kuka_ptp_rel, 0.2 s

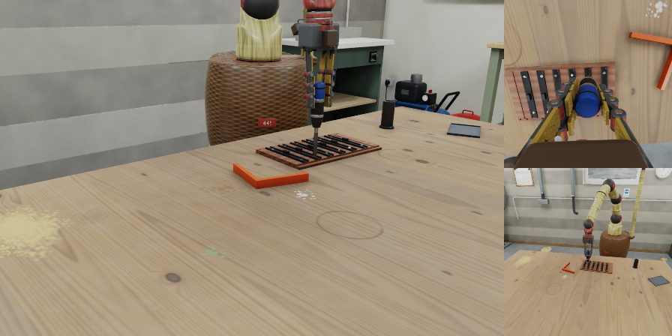R joints -3 16 32 90 2 40 -25, 605 39 163, 3 3 -100, 44 -90 -1, 31. Torso joints 213. Base. Camera 1772 -334 389, -93 17 -32, 17 98 2

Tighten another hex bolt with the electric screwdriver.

PTP_REL {A1 -0.06, A2 0.18, A3 0.12, A4 -0.01, A5 0.00, A6 -0.27, A7 0.05}
GRIP(0.0)
